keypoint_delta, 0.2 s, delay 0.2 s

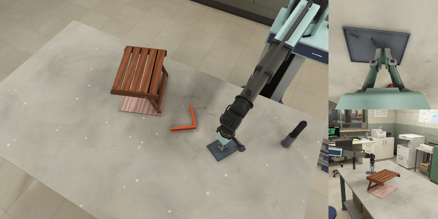R 286 1147 549, 2 100 -3, -78 0 -62, 6. Base. Camera 1177, 0 83 55, 100 0 0

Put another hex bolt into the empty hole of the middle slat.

R460450568505496456508496477 B500500500
